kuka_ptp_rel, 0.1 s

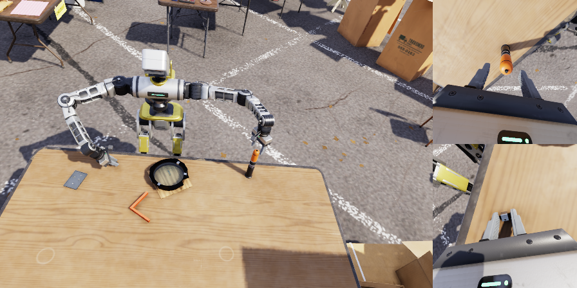R joints 76 66 -106 99 -61 60 -98, 348 -240 16, -23 53 -81, 91 41 1, 25. L joints 118 74 -104 65 -89 105 -70, 411 569 273, 0 0 -100, -87 -50 0, 62. Torso joints 370. Base. Camera 1431 153 1396, -67 12 -73, 5 99 12

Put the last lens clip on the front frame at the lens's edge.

R: GRIP(0.0)
